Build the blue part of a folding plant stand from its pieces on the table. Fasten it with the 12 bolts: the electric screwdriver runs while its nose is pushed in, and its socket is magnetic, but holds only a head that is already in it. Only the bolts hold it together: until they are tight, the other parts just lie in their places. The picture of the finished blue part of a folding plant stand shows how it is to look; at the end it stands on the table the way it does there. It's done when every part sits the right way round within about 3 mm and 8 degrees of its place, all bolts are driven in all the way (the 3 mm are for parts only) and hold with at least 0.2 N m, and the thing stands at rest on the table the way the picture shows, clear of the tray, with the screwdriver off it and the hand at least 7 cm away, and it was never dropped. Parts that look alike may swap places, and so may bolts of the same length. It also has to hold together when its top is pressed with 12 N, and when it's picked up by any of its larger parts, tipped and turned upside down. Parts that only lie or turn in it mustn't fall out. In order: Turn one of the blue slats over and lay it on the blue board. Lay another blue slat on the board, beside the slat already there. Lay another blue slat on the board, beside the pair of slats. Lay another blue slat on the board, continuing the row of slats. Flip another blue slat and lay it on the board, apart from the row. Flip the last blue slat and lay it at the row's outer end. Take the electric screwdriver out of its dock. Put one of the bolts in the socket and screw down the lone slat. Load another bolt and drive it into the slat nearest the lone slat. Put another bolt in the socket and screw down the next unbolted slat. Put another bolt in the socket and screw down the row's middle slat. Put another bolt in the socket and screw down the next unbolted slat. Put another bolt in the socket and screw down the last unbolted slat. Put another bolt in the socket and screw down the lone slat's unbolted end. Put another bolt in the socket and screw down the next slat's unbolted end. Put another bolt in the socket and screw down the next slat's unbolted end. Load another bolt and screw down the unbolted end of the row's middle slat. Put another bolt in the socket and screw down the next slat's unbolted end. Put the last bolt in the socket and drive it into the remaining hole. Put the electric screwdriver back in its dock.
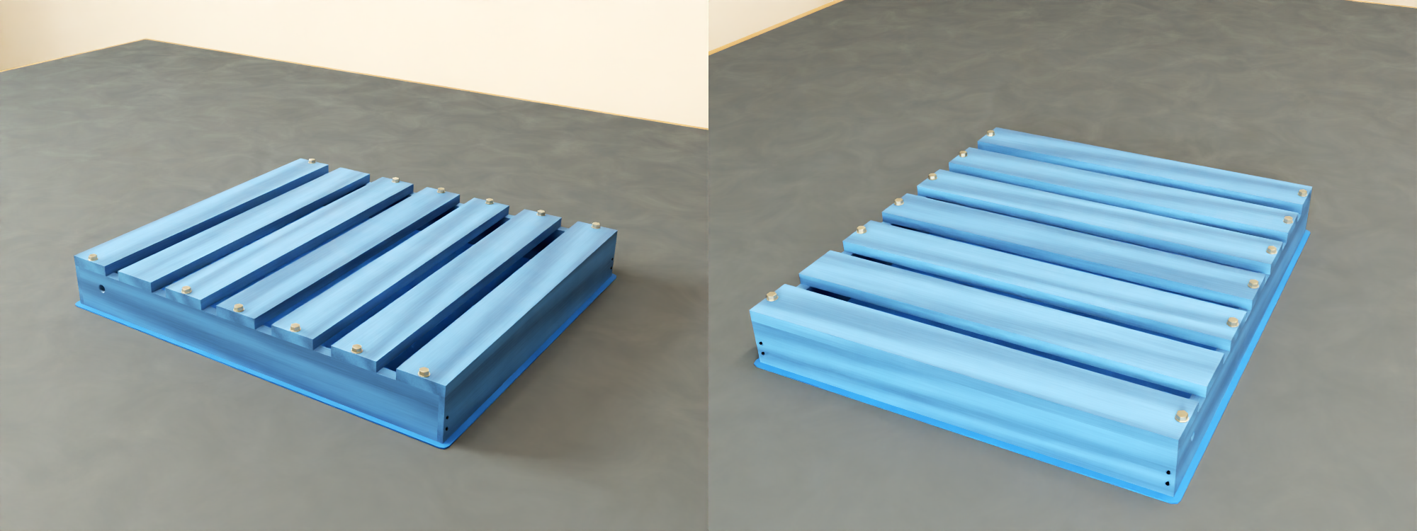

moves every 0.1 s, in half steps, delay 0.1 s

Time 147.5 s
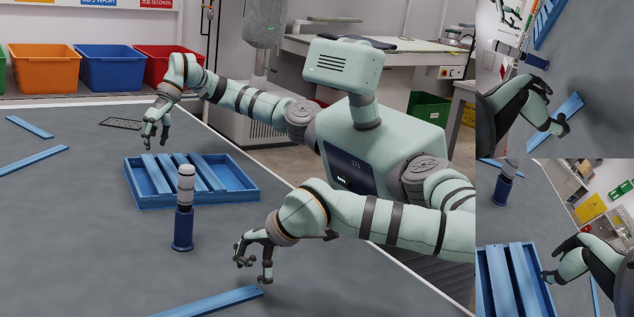C520 R460606559500600498439499421022t513515604i512563606m505537562e494587644 L518630456483597484563499423028t513489590i513433591m505463562e609587426

L458498474506506490500
L444496466510508486500
L434496458512508484500
L436496458510508486500e402512525
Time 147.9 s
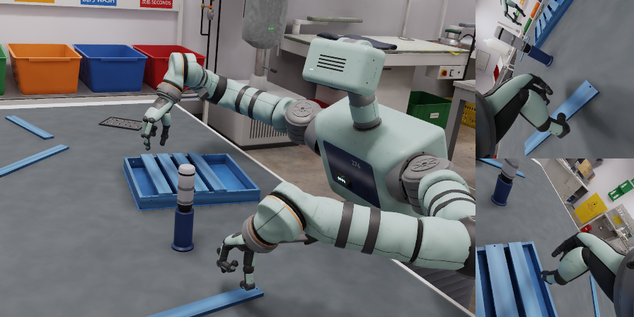C520 R460606559500600499439499421022t513515604i512563606m505537562e494587644 L508630449491599492559499419028t513489590i513433591m505463562e593592428

L444498464508508488500
L460496474506504492500
L476496486502502494500
L488496494500502498500
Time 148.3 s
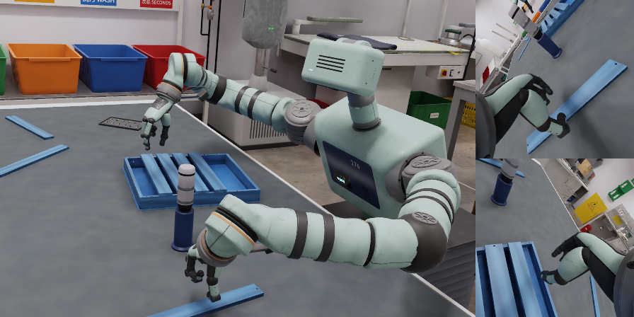C520 R460606559500600499439499421022t513515604i512563606m505537562e494587644 L497630442500600500555500416028t513489590i513433591m505463562e578593434

hold
hold
hold
hold
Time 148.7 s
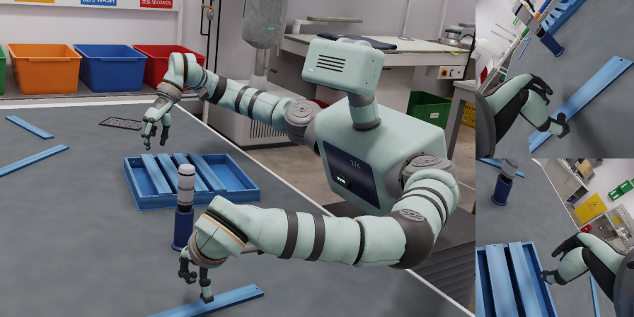C520 R460606559500600498439499421022t513515604i512563606m505537562e494587644 L496630442500600499554499416028t513489590i513433591m505463562e577593434

hold
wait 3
L502500500
L502506500
L502514500
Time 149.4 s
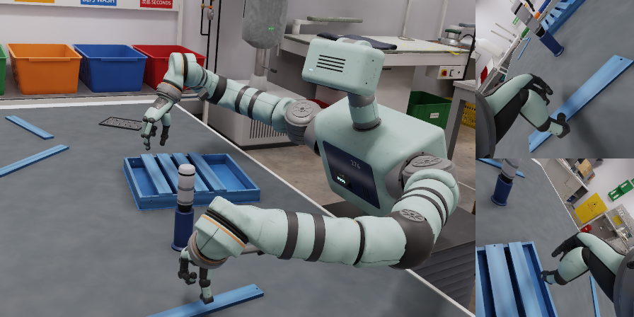C520 R460606559500600498439499421022t513515604i512563606m505537562e494587644 L496631442500600499554499416028t513489590i513433591m505463562e577593434

L502524500
L500532498
L500534498500502500500
L502528498
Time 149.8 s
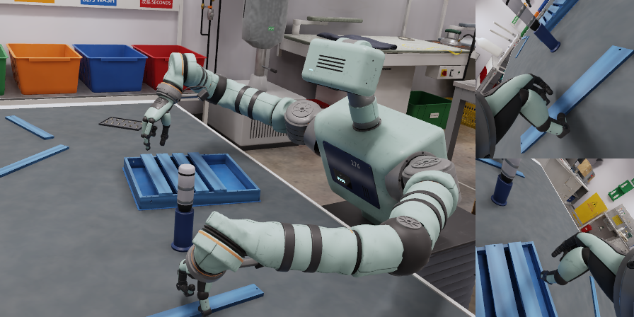C520 R460606559500600498439499421022t513515604i512563606m505537562e494587644 L495638441501600500554499416028t513489590i513433591m505463562e576597435

L502518500
L502510502
L504506502
hold
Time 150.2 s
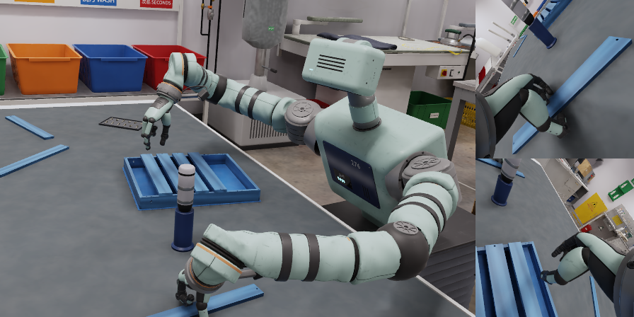C520 R460606559500600498439498421022t513515604i512563606m505537562e494587644 L495641441500600499554499416028t512489590i513433591m505463562e576598435

Lt501500500
hold
Li500500501
hold
Lt501496500i500504501
Lt502491500i501509501
Lt502488500i501512501
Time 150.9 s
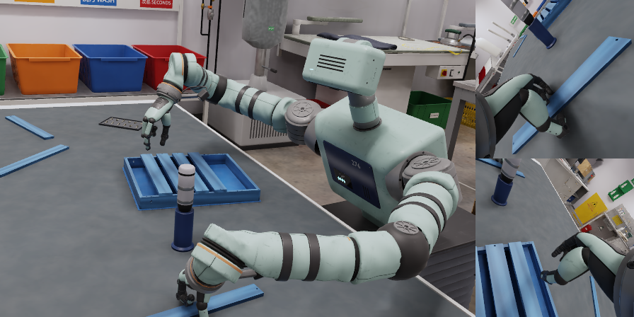C520 R460606559500600498439499421022t513515604i512563606m505537562e494587644 L495641441500600499554499416027t512488590i513433591m505463562e576598435

Li502512500
Lt500501500i500501500
Li500502499m500500498
Lt500499498i501505498m500500497
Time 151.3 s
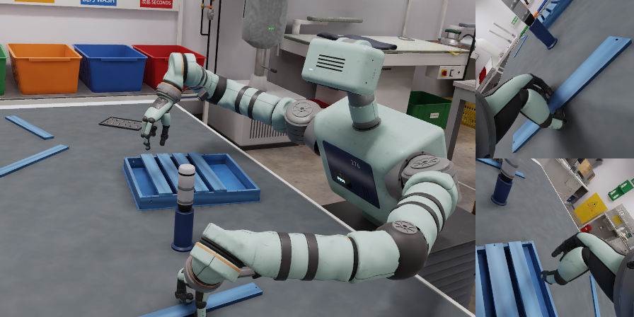C520 R460606559500600498439498421022t513515604i512563606m505537562e494587644 L495641442500600500554500416018t514481591i514438591m505463562e576599435

Lt500498499
Lt500496499i501508499m500500497
L504502498t501495500
Lm500500497
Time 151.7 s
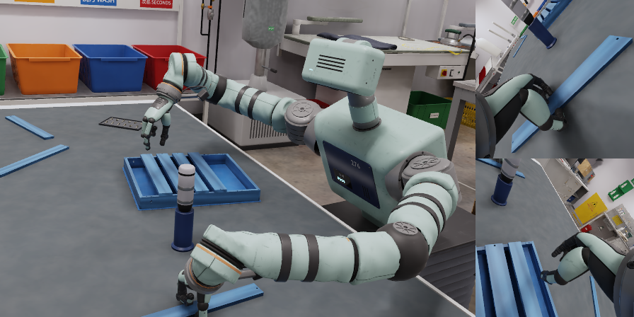C520 R460606559500600498439498421022t513515604i512563606m505537562e494587644 L495641441500600500554500416017t514481589i514440590m505463559e576599435

Li501507499
Lt501494499m500500497
hold
Lm500500498
Li501508499m500499498
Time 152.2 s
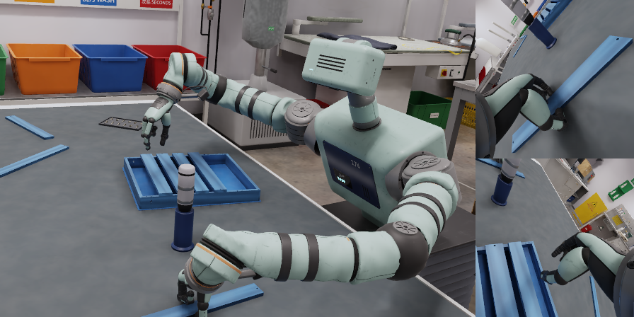C520 R460606559500600498439498421022t513515604i512563606m505537562e494587644 L495641441500600500553499415017t514480590i514440591m505463554e576599435

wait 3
L504502498
L504496498
L504486498
L504470500i501507498
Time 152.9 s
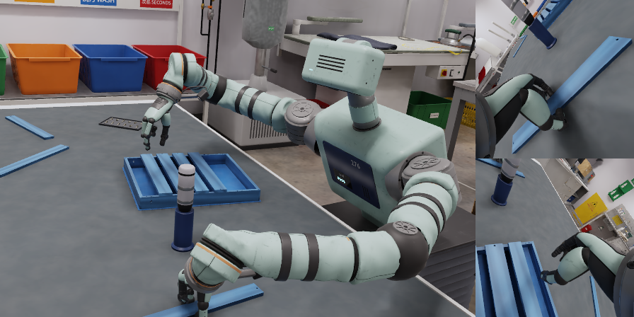C520 R460606559500600498439499421022t513515604i512563606m505537562e494587644 L495640441501600499553499415017t514481591i514441592m505462553e576598435

L506460510500496500500
L508458522500492500500
L512462540500486500500e520478490
L516472562500478502500
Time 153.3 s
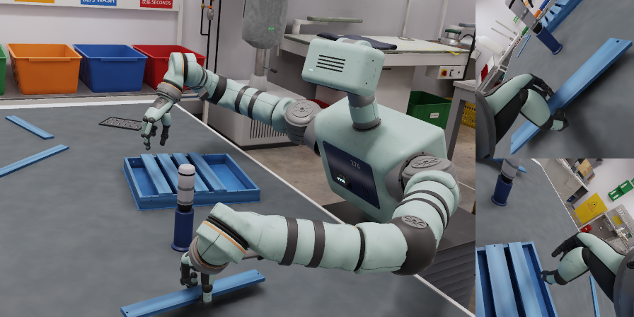C520 R460606559500600498439499421022t513515604i512563606m505537562e494587644 L497632446501600499559499419017t514481591i514441592m505462553e580593433

L521480580502472502500
L523484590502470502500
L525484596502468502500
L525486596502466502500
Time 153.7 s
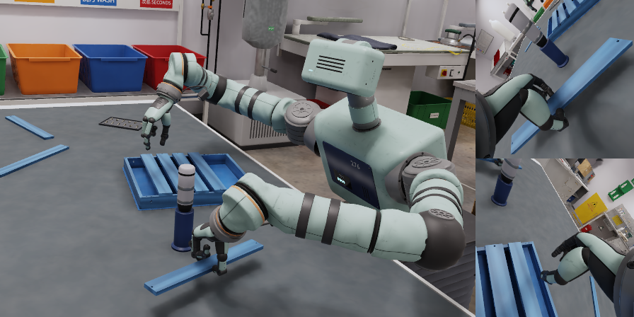C520 R460606559500600498439499421022t513515604i512563606m505537562e494587644 L501629465499600499576500435017t514481591i514441591m505462553e588588430

L525486596502466502500
L525486598502466502500
L525486598502466502500
L525486598502468502500
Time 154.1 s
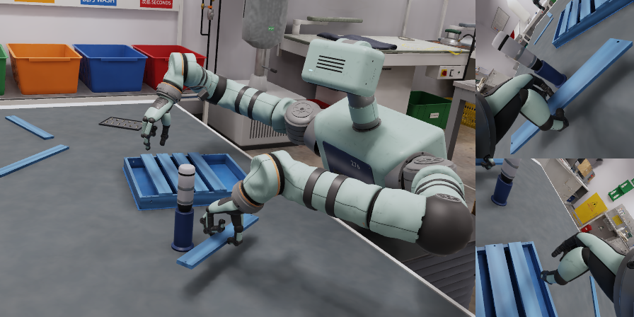C520 R460606559500600498439499421022t513515604i512563606m505537562e494587644 L506627487498600499590501457017t514481591i514441591m505462553e587582431

L525488596504468502500
L525486596504466502500
L525486596502466502500e428460549
Re496504496 L523486596502466502500
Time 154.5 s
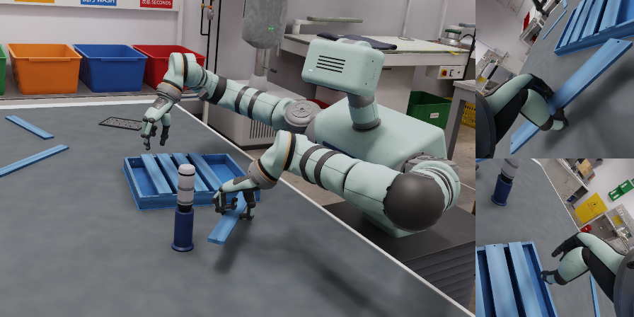C520 R460606559500600498439499421022t513515604i512563606m505537562e493588644 L511624508496600499598504481017t514481591i514441591m505462553e574574439

L523486596502466500500
L525482598502466502500
L527484598502466502500
L525484596502466502500
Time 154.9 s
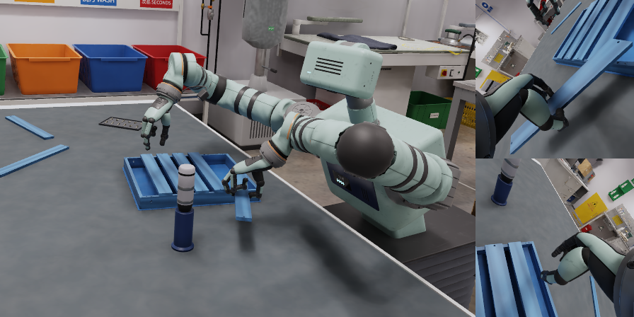C520 R460606559500600499439499421022t513515604i512563606m505537562e493587644 L516622530495600499600505507017t514481591i514441591m505462553e558560461

L523486588500468502500
L523488578500470502500
L520490562502476502500
L512492540502486500500
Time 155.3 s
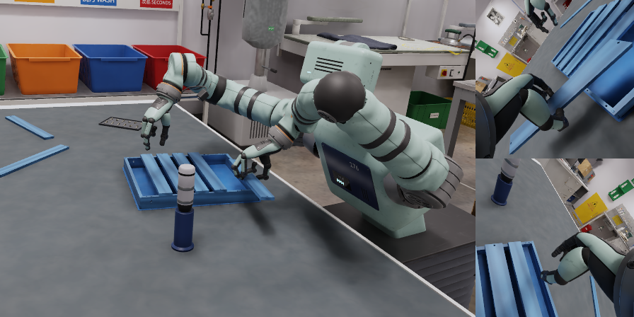C520 R460606559500600498439498421022t513515604i512563606m505537562e493587644 L520619548494600497595506531017t514481591i514441591m505462553e554547487

L508494520502494500500e492500524
L504496506502498500500
hold
hold
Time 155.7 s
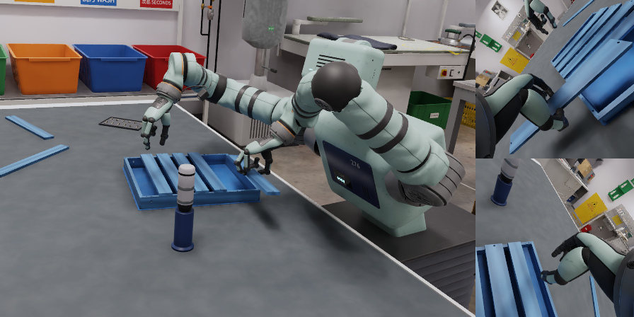C520 R460606559500600498439499421022t513515604i512563606m505537562e494587644 L521619550494600498594506532017t514481591i514441591m505462553e553546490

hold
R502494500
R506480500 L504484500500500502500e514474510
R508462500500500502500e506474498 L506464500e532438522
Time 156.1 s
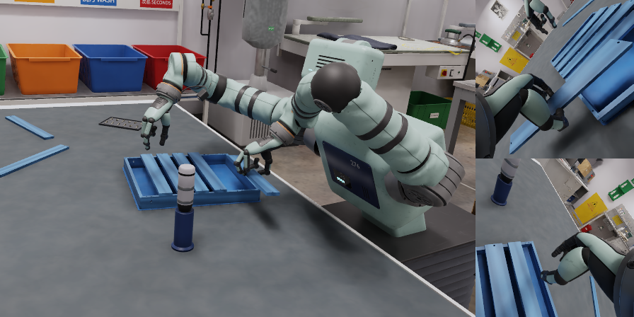C520 R460605559500600498439499421022t513515604i512563606m505537562e494586644 L520618550494600498594506532017t514481591i514441591m505462553e555544491

R508446502498500504500e512454498 L508448502498500502500e538422526
R508442502e514442498 L508442502t500494498e534420524
R504442500e514440494 L504442500e530422520
R500446496e512440490 L500444496502500500500e524426518
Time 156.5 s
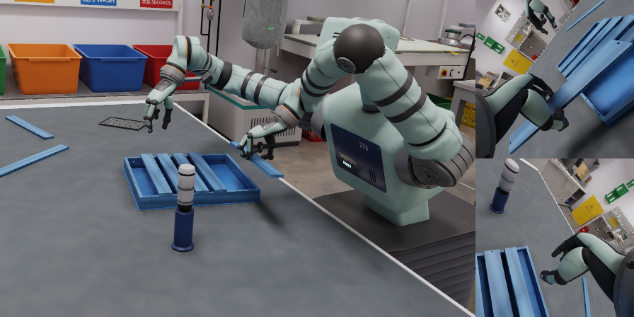C520 R461592560498600497439497421022t513515604i512563606m505537562e497573644 L521606551493600497594507532017t514481591i514441591m505462553e564525497

R498454496e512448490 L498452496e516434516
R498464498502500498500e510460490 L498462498e508448514
R500480500e506476492 L500476498502500498500e500466510
R500498498 L500492498
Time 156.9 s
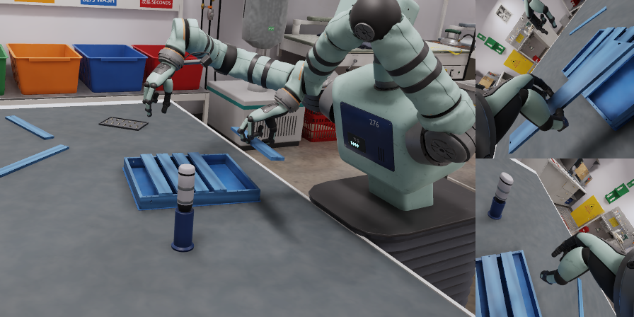C520 R460584560500600498439498421022t513515604i512563606m505537562e500563643 L521598550494600498594506533017t514481590i514441591m505462553e568513501

hold
hold
R500492498
hold
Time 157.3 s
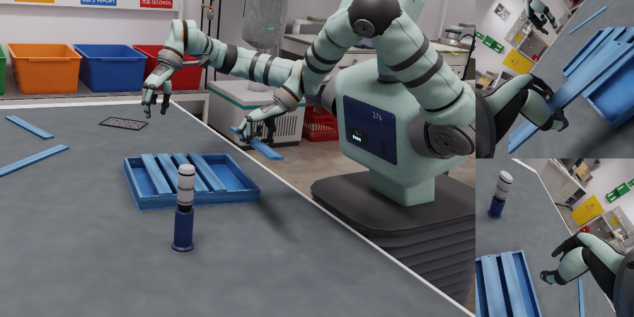C520 R459586559500600498439499421022t513515604i512563606m505537562e499563643 L520599550494600498594506533017t514481590i514441591m505462553e568513501

L506494500
B500496500
B500484500
B499469500
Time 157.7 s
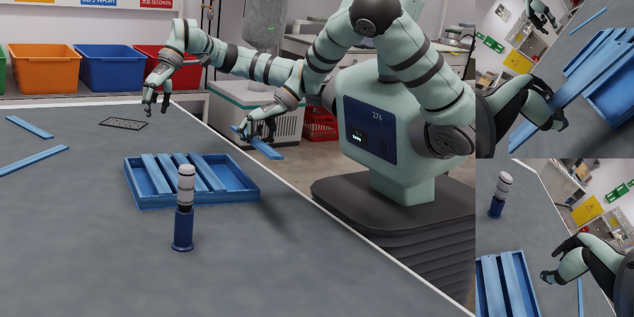C520 R459585561499600499439499421022t513515604i512563606m505537562e498563646 L520598551494600499594506533017t514481590i514441591m505462553e566513503

B499457500
B499448500
B498444500
B498447500
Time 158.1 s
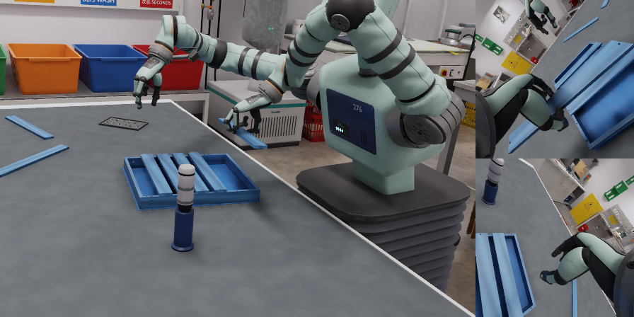C520 R448585582499600498439498421022t513515604i512563606m505537562e489563665 L509599573494600498594506532017t514481590i514441591m505462553e557513523

B499453500
B499463500
B499477500
hold
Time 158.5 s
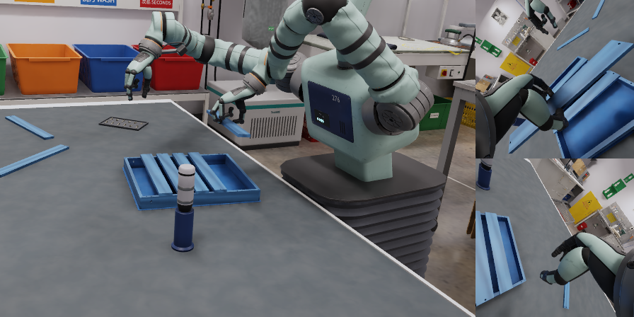C520 R441586597500600498439498421022t513515604i512563606m505537562e481563679 L502599588494600498594506533017t514481590i514441591m505462553e550513537

hold
hold
hold
hold
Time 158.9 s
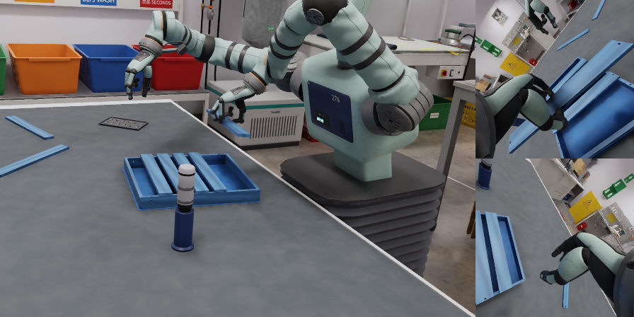C520 R442585595499600499439498420022t513515604i512563606m505537562e481563680 L502598586494600499594506533017t514481590i514441591m505462553e550513538

hold
hold
hold
Li501507497
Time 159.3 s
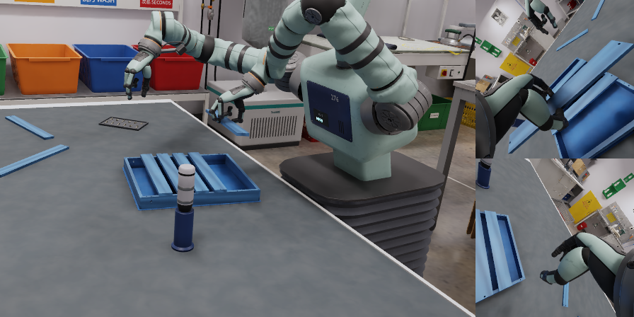C520 R442585596499600498439498421022t513515604i512563606m505537562e481563680 L502598587494600498594506533017t514481590i514441591m505462553e550513538

hold
hold
hold
hold
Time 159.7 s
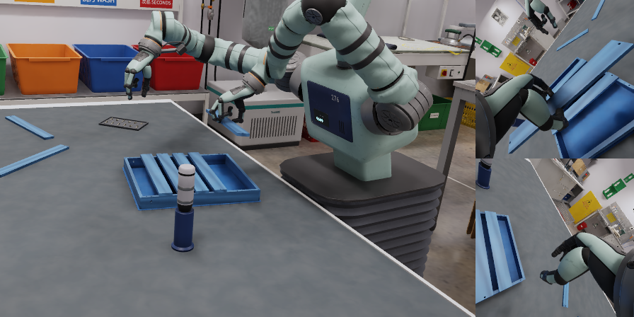C520 R442585596499600498439498421022t513515604i512563606m505537562e481563680 L502598587494600498594506533017t514481591i514441591m505462553e550513538

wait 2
Le492510492
Le482522480
Le478532472
L502504498e478532478
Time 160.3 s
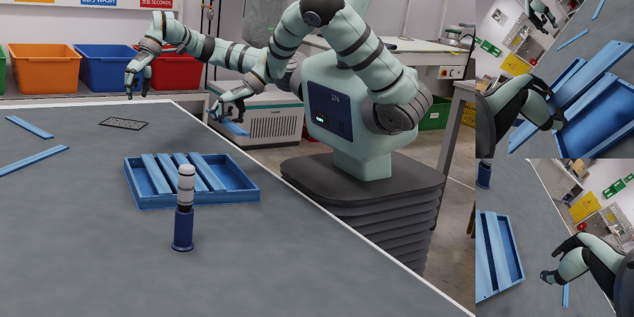C520 R442585596499600498439498421022t513515604i512563606m505537562e481563680 L502598587494600498594506533017t514481591i514441591m505462553e547516534

L502514498e480530486
L504526500
L504544500
L502560500
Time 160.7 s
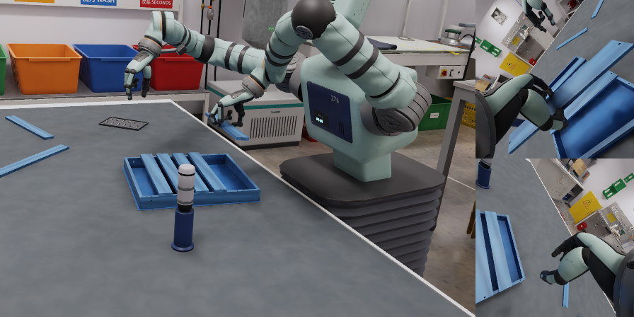C520 R442585596499600498439498421022t513515604i512563606m505537562e481563680 L502604587494600498594506533017t514481591i514441591m505462553e543522534

L502572498
L502570498
L502564498t501494498
L502550500
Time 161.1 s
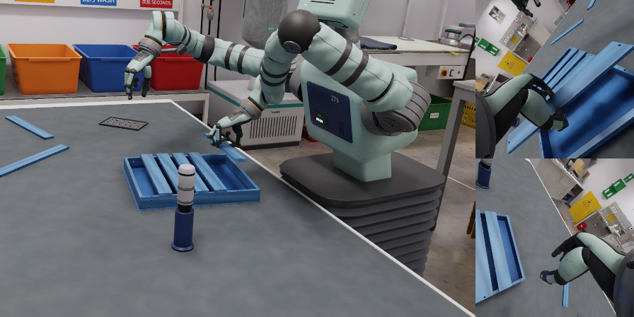C520 R441585596499600498439498421022t513515604i512563606m505537562e481563680 L502619587494600498594506533017t514481591i514441591m505462553e536532538

L504536500
L504522500
L502510498i501506498
L502502498
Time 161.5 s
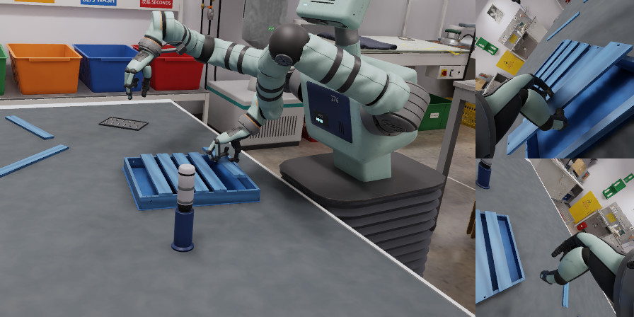C520 R442585596499600498439498421022t513515604i512563606m505537562e481563680 L502628587494600498594506533017t514481590i514441591m505462553e534536539

hold
hold
hold
hold
hold
hold
hold
L502498500
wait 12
Lt500494498
L504498498502500502500
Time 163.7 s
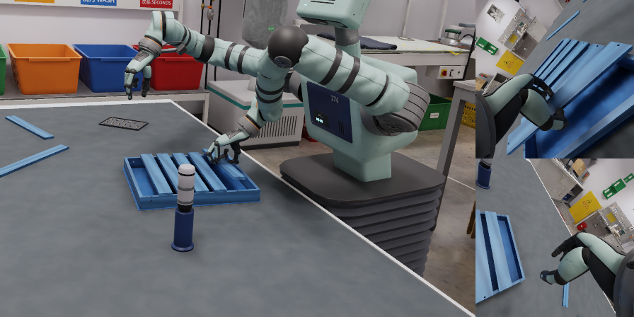C520 R442585596499600498439498421022t513515604i512563606m505537562e481563680 L502628587494600498594506533017t514481590i514441591m505462553e534537539

L504502496504500502500
L504508496508502504500
L504512494510502504500
L502510494508502504500
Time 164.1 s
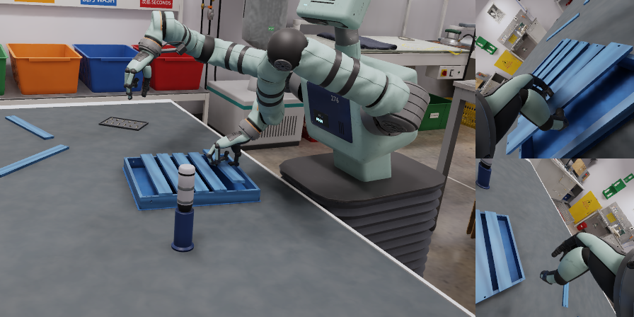C520 R442585596499600498439498421022t513515604i512563606m505537562e481563680 L502630586492600504595507532017t514481590i514441591m505462553e533539536

L502510498
L504508500
L502504500
L502502498
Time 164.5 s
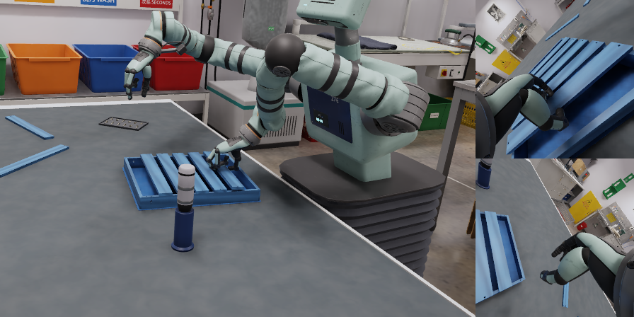C520 R442585596499600498439498421022t513515604i512563606m505537562e481563680 L502632586491599505595507531017t514481590i514441591m505462553e533541535

hold
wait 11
L502500500t500496499i501504499
Lt500499500i500501500
Lt500501500i500499500
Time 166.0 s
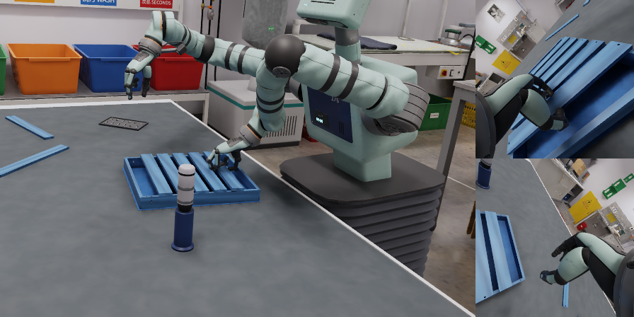C520 R442585596499600498439498421022t513515604i512563606m505537562e481563680 L502632586491599505595507532017t514481590i514441591m505462553e533541535

Lt500502500i500499500
Lt500503500i500498500m500500502
hold
Li500497501
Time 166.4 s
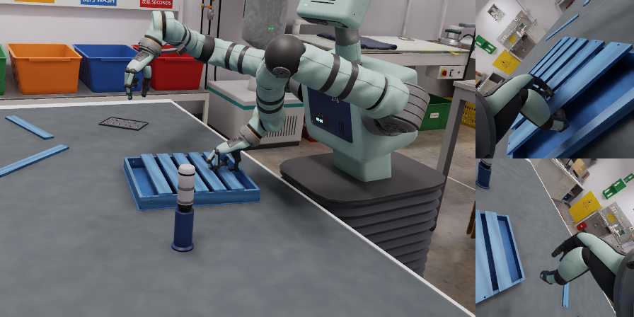C520 R442585596499600498439498421022t513515604i512563606m505537562e481563680 L502633586491599505595507532020t514483591i514440590m505462554e533541536

Li499497501
Li499497501
Li499497501
Li500496501
L502498498
L502496498
L502492498i499497501
L502488500
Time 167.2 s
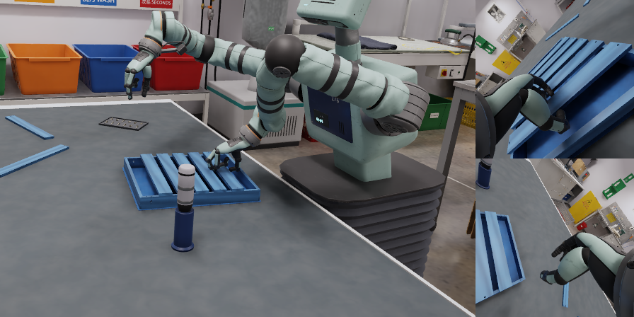C520 R442585596499600498439498421022t513515604i512563606m505537562e481563680 L502632586491599505595507532022t514484591i514437591m505462555e533541535

L502484500i499500500m500501501
L504478500t499500500i500501500m500501504
L504470500i500502500m500500505
L502468500m500500505
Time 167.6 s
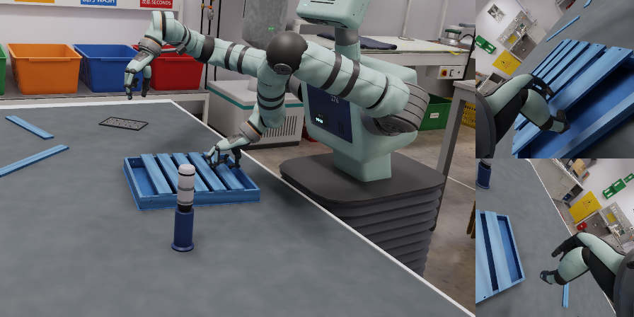C520 R442585596499600498439498421022t513515604i512563606m505537562e481563680 L502629586491599505595507531022t514484591i513436592m505463557e534538535

L502480500
Lm500500502
hold
Lm500500501
hold
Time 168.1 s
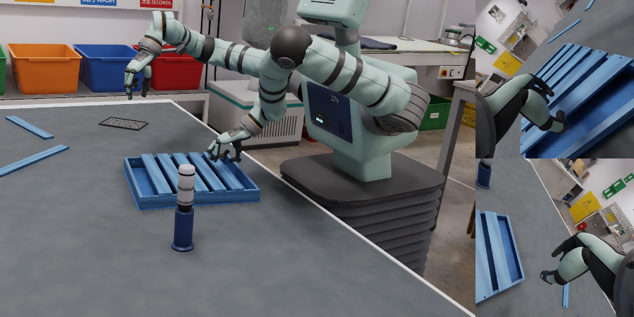C520 R442585596499600498439498421022t513515604i512563606m505537562e481563680 L502626586491599505595507532021t513484591i514438592m505463562e535536534

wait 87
L502496498
L502492488
L502488476500502500500
L500480456500504498500
L500472436498504498500
